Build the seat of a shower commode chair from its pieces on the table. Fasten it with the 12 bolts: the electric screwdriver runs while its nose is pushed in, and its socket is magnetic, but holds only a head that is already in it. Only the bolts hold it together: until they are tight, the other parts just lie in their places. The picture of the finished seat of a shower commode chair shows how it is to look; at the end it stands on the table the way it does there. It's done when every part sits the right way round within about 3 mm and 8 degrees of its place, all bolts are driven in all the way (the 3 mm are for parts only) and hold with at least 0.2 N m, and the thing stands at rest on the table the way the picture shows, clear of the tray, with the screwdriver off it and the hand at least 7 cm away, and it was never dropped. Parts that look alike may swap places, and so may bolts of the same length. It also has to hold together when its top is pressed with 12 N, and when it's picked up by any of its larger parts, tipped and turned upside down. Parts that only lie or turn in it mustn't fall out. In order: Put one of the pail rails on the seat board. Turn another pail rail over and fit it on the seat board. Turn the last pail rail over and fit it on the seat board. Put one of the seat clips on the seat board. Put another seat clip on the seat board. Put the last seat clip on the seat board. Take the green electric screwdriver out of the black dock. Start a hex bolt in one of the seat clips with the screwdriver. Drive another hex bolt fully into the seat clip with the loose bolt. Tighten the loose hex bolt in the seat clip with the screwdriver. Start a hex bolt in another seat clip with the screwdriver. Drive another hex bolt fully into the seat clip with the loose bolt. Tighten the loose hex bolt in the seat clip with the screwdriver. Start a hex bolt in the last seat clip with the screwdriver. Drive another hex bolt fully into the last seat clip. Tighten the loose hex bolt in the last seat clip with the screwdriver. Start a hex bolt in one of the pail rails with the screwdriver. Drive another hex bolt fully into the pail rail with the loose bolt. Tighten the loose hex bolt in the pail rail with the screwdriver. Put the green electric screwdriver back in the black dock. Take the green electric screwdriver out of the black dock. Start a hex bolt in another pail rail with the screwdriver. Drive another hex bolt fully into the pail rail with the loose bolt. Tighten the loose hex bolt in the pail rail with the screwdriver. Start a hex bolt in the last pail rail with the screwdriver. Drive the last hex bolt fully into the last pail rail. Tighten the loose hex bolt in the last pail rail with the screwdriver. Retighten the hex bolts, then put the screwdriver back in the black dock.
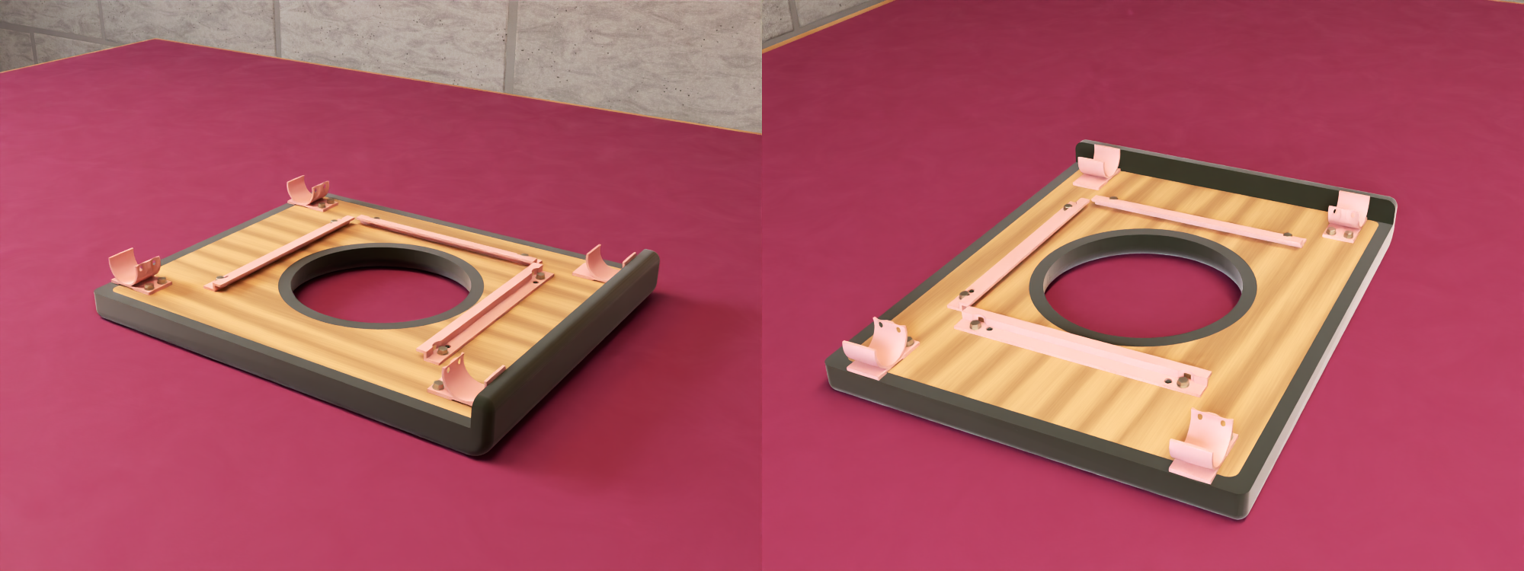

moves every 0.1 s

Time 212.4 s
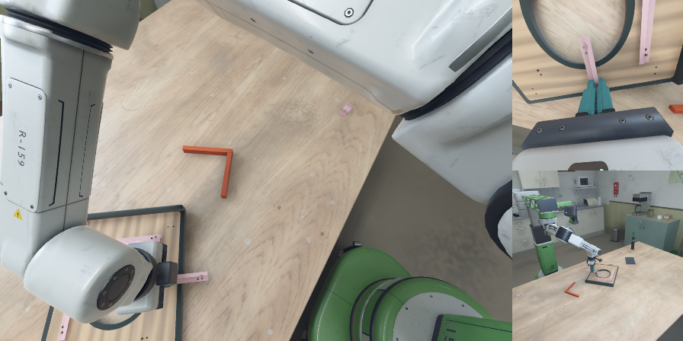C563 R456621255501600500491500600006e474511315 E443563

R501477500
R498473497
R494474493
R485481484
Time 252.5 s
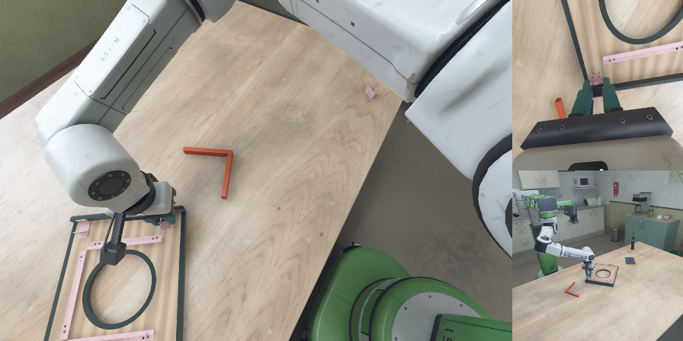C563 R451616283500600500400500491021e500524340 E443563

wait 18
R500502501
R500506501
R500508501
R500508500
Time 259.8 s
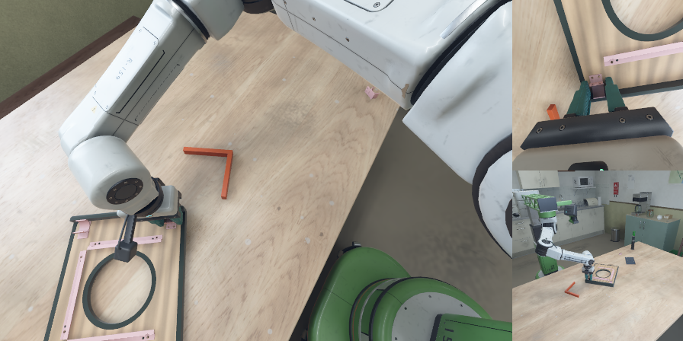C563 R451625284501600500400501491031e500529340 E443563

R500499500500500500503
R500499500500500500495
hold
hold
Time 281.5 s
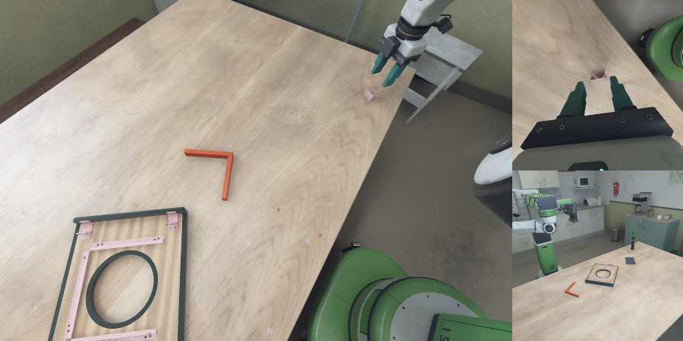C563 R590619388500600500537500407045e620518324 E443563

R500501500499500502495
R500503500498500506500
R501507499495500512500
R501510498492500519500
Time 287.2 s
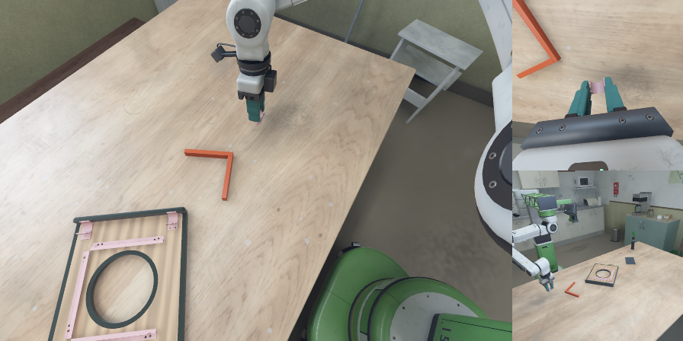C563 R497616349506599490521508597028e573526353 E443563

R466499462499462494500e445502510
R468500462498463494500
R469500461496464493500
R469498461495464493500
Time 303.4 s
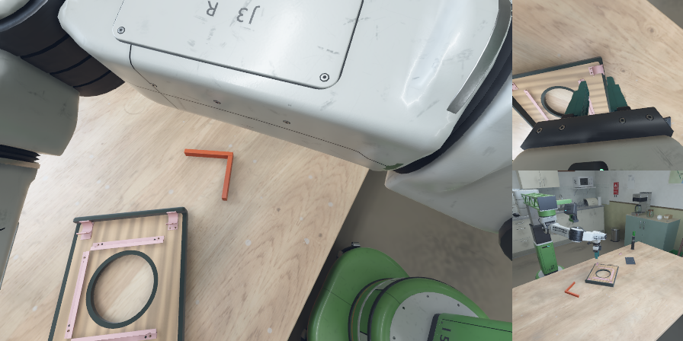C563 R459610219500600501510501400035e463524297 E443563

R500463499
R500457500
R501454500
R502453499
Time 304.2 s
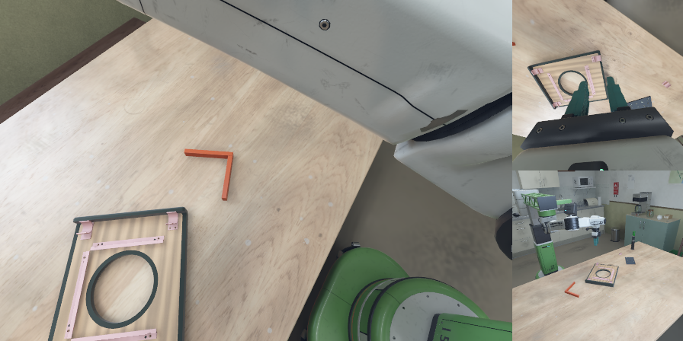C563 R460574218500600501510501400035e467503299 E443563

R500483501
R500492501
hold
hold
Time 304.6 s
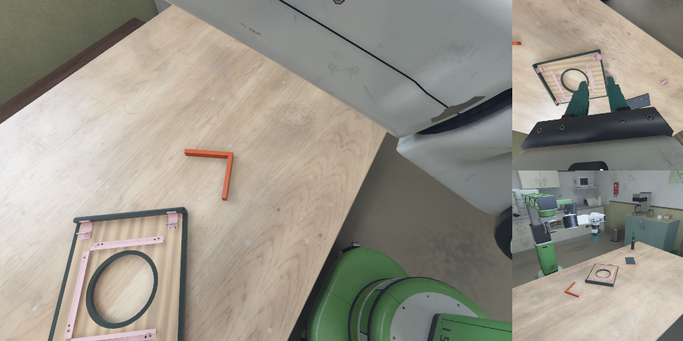C563 R460569219500600501510501400035e468501300 E443563

R500500499
hold
hold
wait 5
B499502500
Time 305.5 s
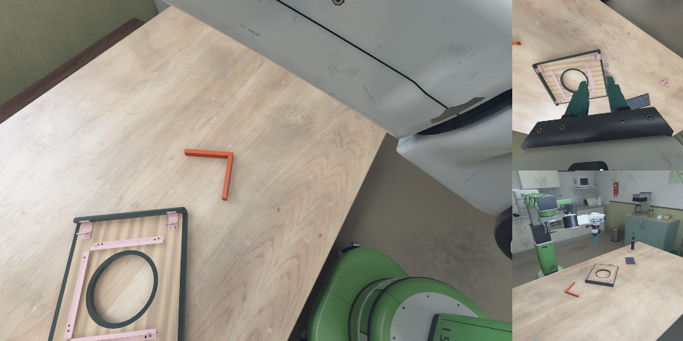C563 R460569218500600501510501400035e468501300 E443563

B498507500
B496512500
B495516500
B493520500
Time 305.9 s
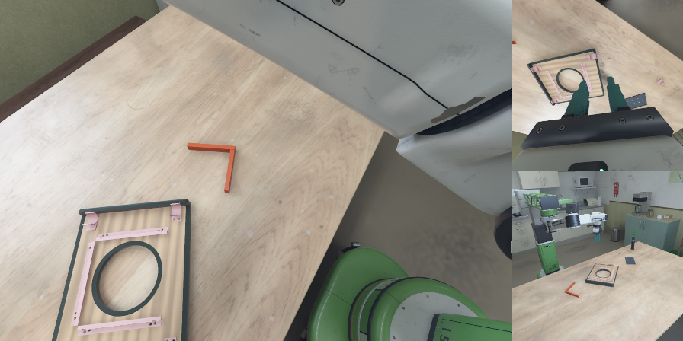C563 R458566210500600501509501400035e467497293 E443563

B492524500
B490528500
B489532500
B488536500
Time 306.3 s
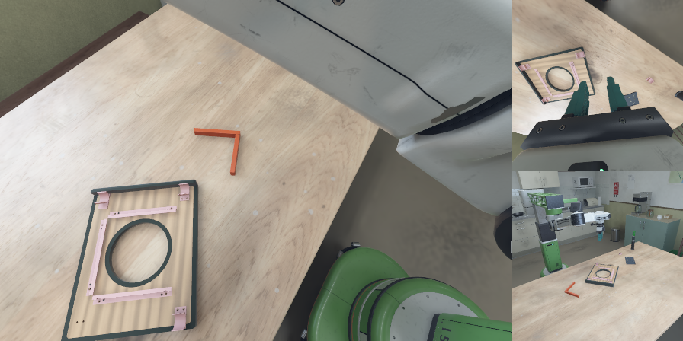C564 R460569214500600501509501400035e470501297 E443563

B487540500
B486542500
B484544501
B484547501
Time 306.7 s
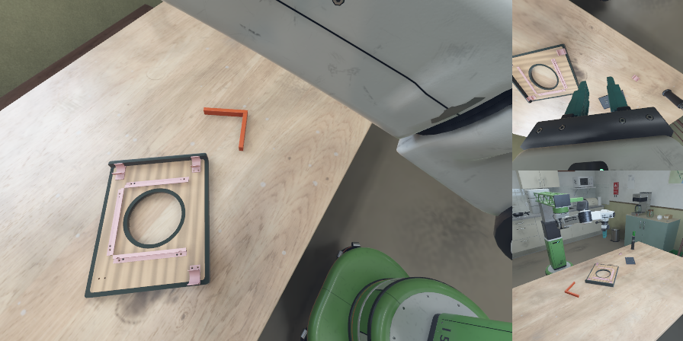C564 R458569213500600501507501400035e469501297 E443563

B484549500
B483549500
B483550500
B483550500
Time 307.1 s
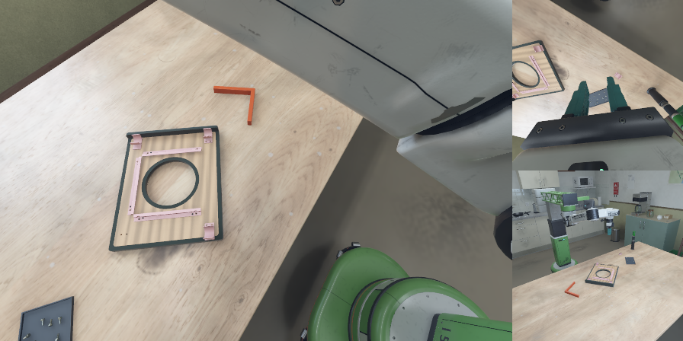C563 R458569215500600501509501400035e467500299 E443563

B483550500
B483549500
B484548500
B485547501
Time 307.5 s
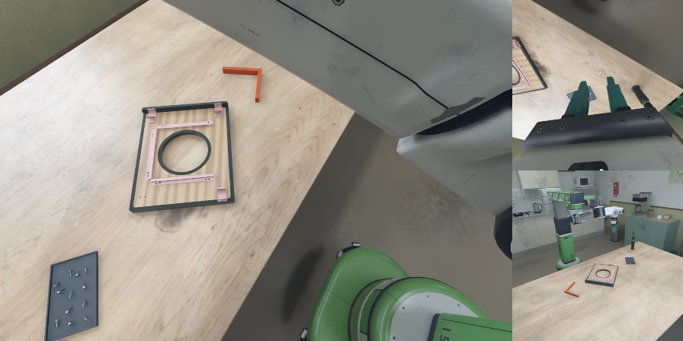C564 R458570213500600501508501400035e469501297 E443563

B485545501
B485542500
B486539500
B488536500
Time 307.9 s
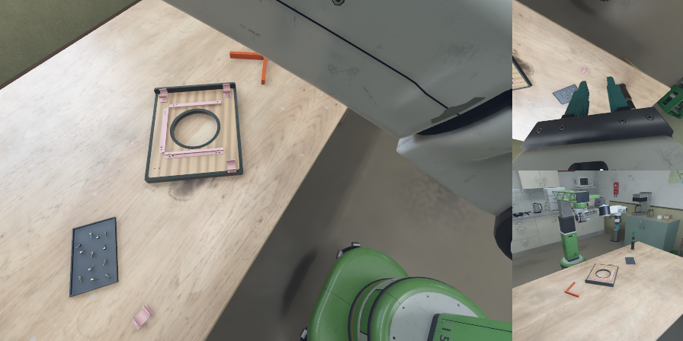C564 R461573216500600501509501400035e470504300 E443563

B489533500
B490529500
B492525500
B493521500
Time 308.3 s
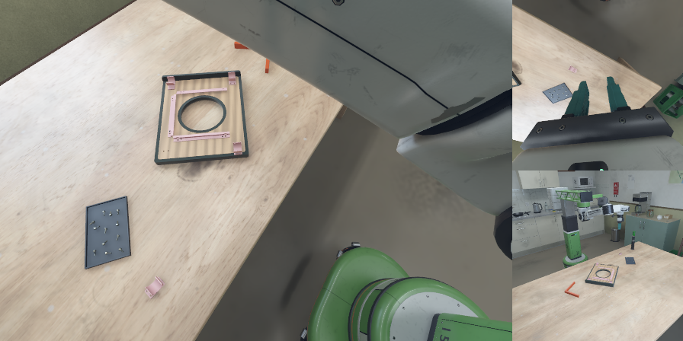C562 R458569216500600501509501400035e467500299 E443563

B495516500
B496511500
R500500501 B498507500
hold
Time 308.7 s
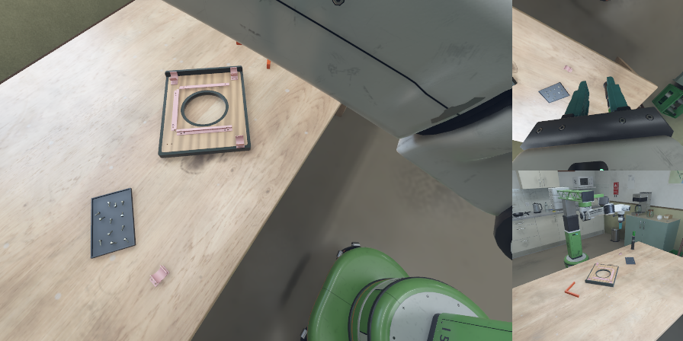C563 R461569218500600501509501400035e470501300 E443563

hold
hold
hold
hold
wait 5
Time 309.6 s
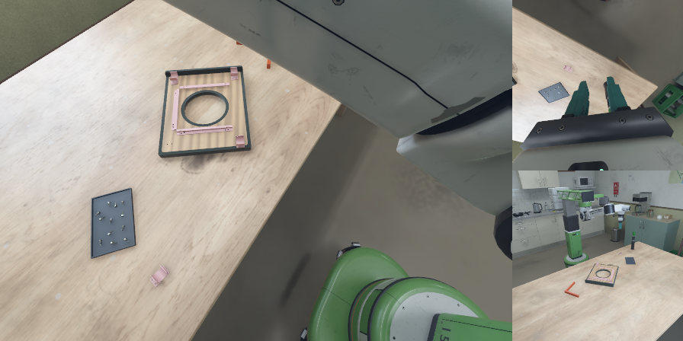C563 R461569218500600501509501400035e470501299 E443563

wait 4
E501500
E515498
E542493
E571488
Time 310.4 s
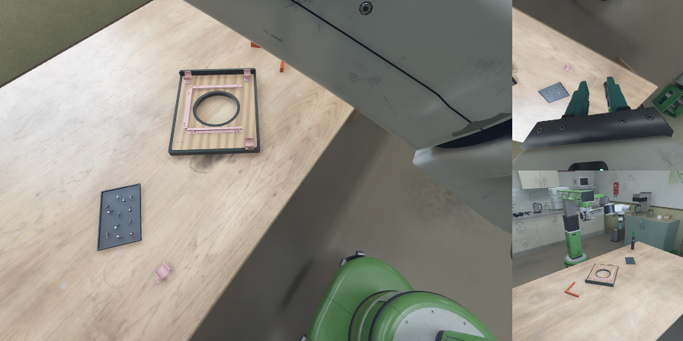C563 R456572219500600501503501400035e469504300 E448562

E589486
E585487
E559491
hold
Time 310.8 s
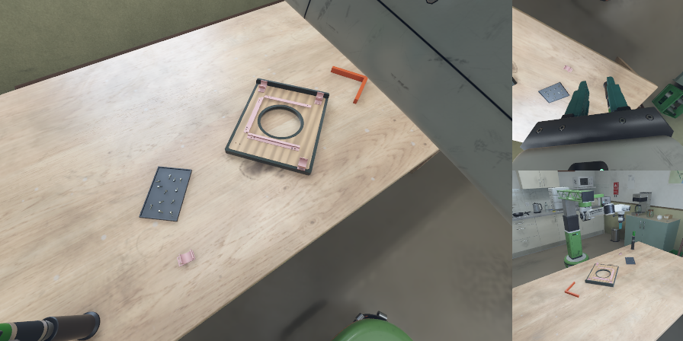C560 R456570232500600501468501405035e497502304 E467559

hold
hold
hold
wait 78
R501500500500501500510
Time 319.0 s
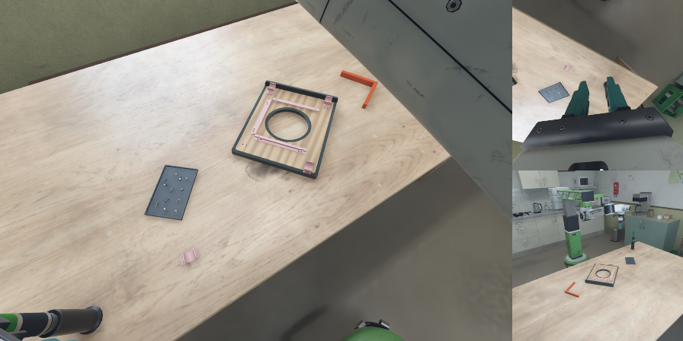C559 R457570236500600501464501407035e501502305 E469559

R503499500500503500500
R506499501500507500500
R510499502500515500500
R513500505500524500500
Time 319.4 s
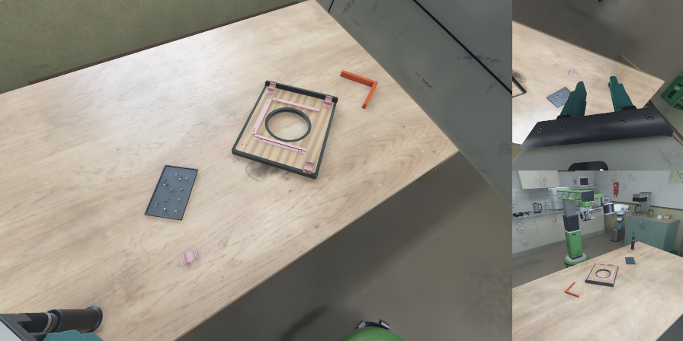C559 R460570236500600501449501414045e503501306 E469559

R516500509500534500500
R516500513500541500500
R513500517500543500500e519501513
R508500520500541500500
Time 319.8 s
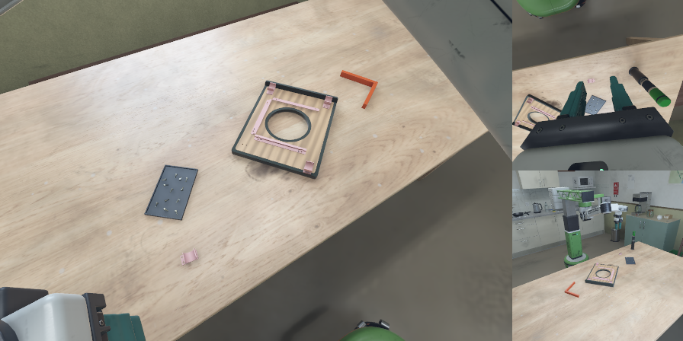C559 R466571243501600501410501457045e510498310 E469559

R504500521500537500500
R501499520500533500500
R499500521500531500500
R499500522500530500500
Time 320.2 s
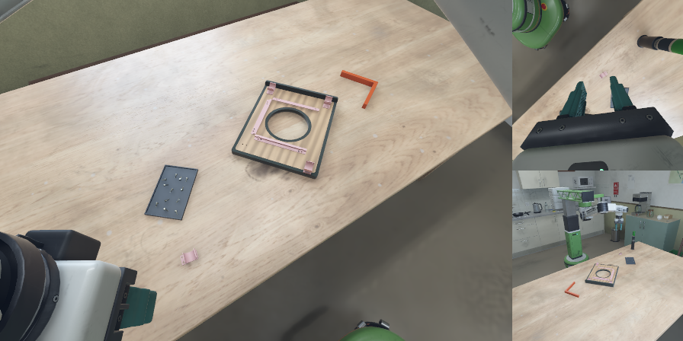C559 R466570252501600500400501505045e517496313 E469559

R499500521500529500500e513510510
R498500519500529500500e511515511
R498502520500529500500
R498504520500529500500
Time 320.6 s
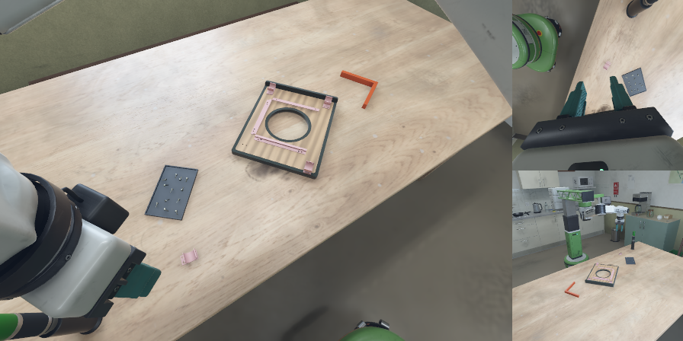C559 R465571260501600500411501546045e523499317 E469559

R499509521500529500500
R499514521500529500500
R498520521500529500500
R498525520500528500500
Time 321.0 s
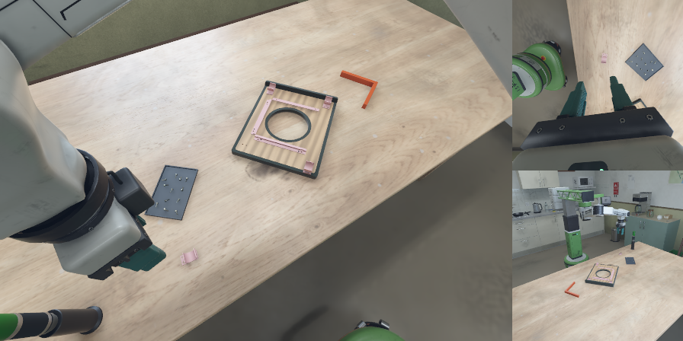C559 R465578269501600499439501579045e527501319 E469559

R498527518500524500500
R499526514500519500500
R499526509501513500500
R499526505501508500500
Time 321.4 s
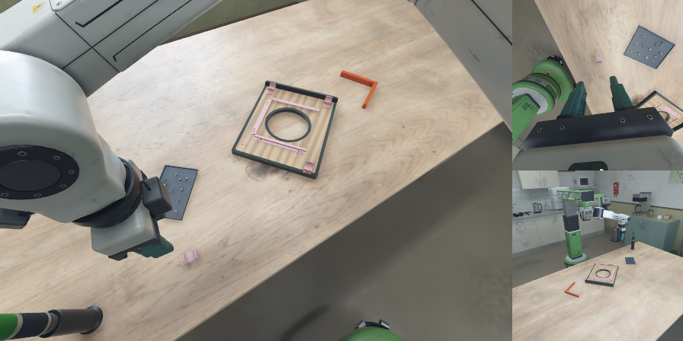C559 R464590275501600500461501592045e528506321 E469559

R499527502
R500527501
R500527499
R500527499
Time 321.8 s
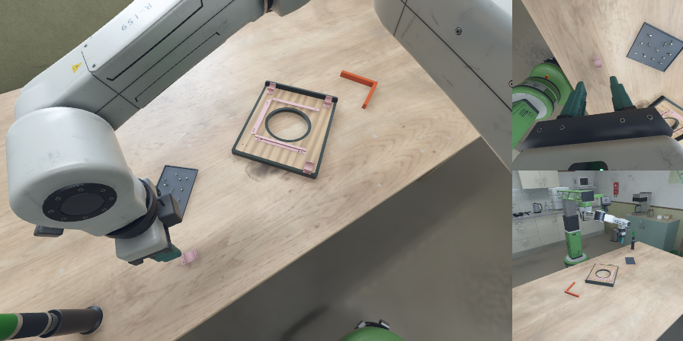C559 R464602275502600500462501593045e525513321 E469559

R500527500
R500526501
R501526501
R501526500
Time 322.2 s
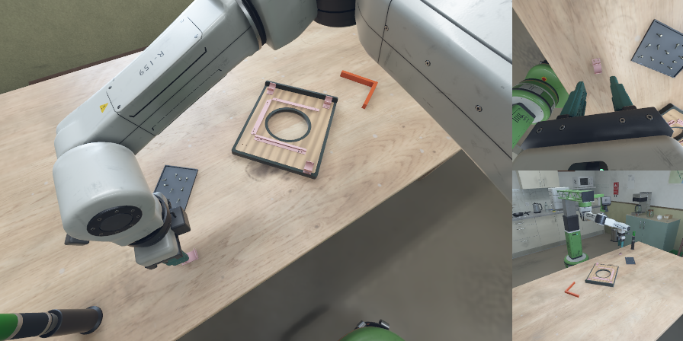C559 R464613275502600500462501593045e523520321 E469559

R501523499
R500518500
R500511500
R500506500
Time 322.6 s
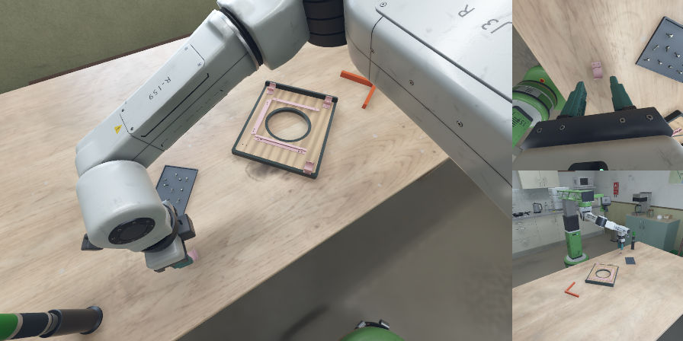C559 R464620275501600500462501593045e522525321 E469559

hold
hold
R501500500
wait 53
R500501500500500500495
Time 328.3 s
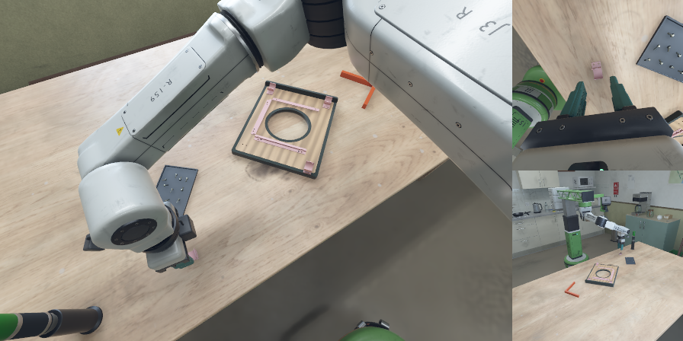C559 R464621275501600500462501593045e522526321 E469559

R499504500
R499510499
R500517498
R500521498500500501495
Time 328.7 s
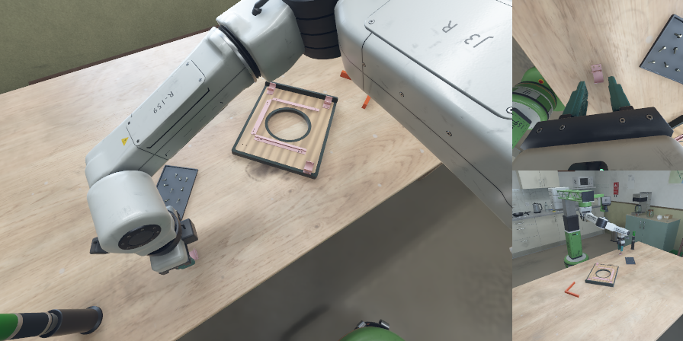C559 R464626275501600500462501593036e521529321 E469559

R499523498
R499520499500500500496
R499516499
R500511500
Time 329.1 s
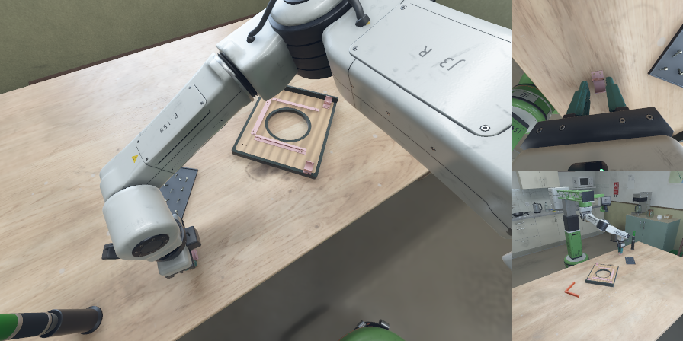C559 R464634274501600500462501593031e519535320 E469559

R500509500
R500506500
R500504500
R500502500
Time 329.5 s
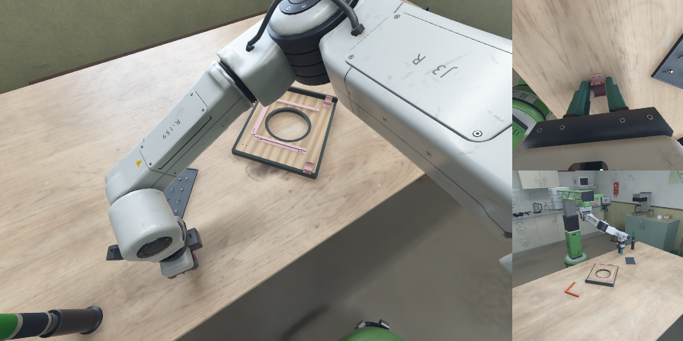C559 R464637275501600500462501593031e519537319 E469559

R500501500
hold
R500500500500500500495
hold
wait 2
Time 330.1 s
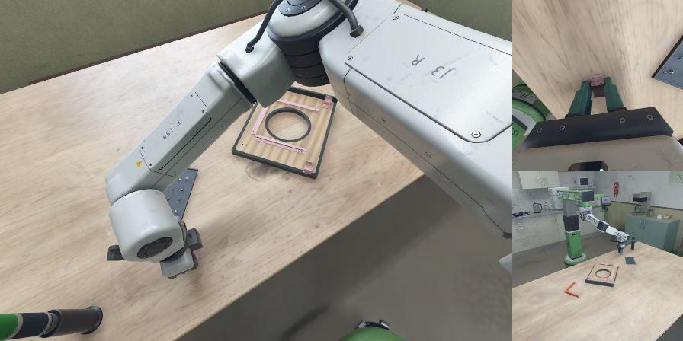C559 R463637275501600499462501593026e519537319 E469559

R501499500500500500495
hold
R500500500500500500495
hold
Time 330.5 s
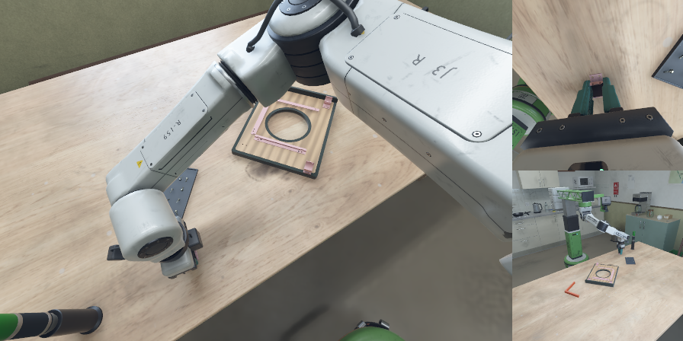C559 R464637275501600499462501593021e519537319 E469559

hold
R500500500
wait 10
R500498500
R499494500
R499487500
R500478500
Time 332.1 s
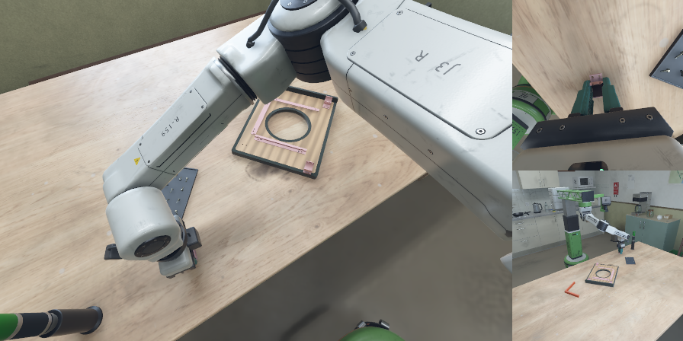C559 R463634275501600500462501593021e519535320 E469559

R500472501500501500500
R501469503500502500500
R503471507500507500500
R507477516500515500500
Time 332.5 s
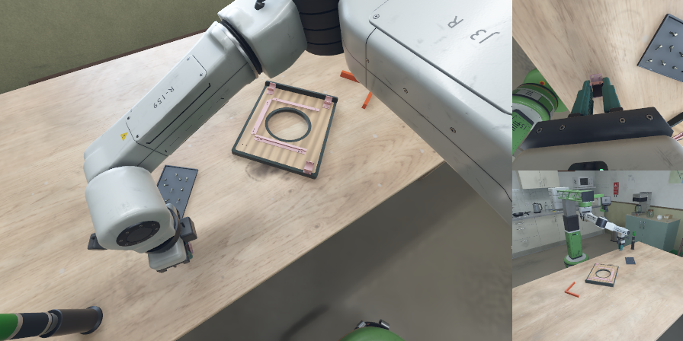C559 R464622276501600500467501594021e522527321 E469559

R511485526500523500500
R514493534500531500500
R515497539500536500500
R516499541500537500500
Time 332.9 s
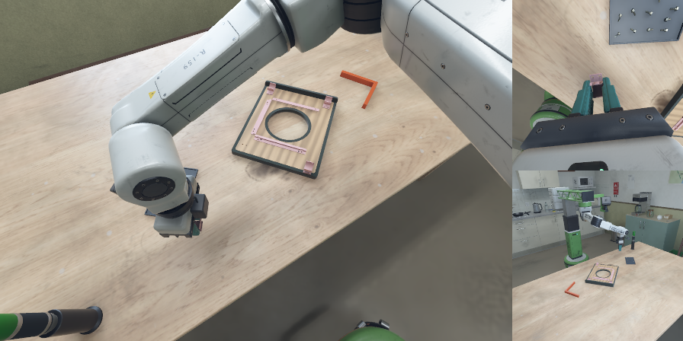C559 R469618289500600499509501600021e534524325 E469559

R517499541500537500500
R517500540500537500500
R516500541501537500500
R516500541501537500500
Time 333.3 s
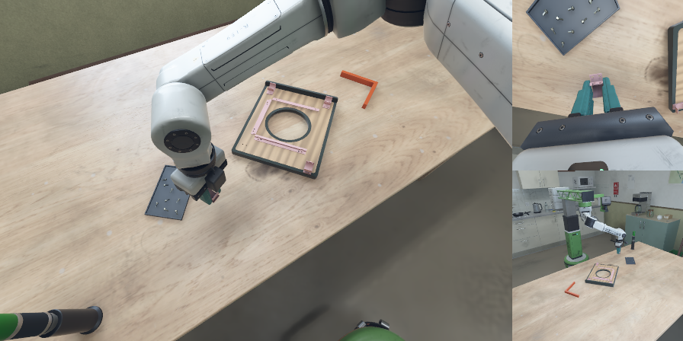C559 R477618307500600499560500580021e547523327 E469559

R516500542500537500500
R515500541500537500500
R515500540500537500500
R515499540501537501500
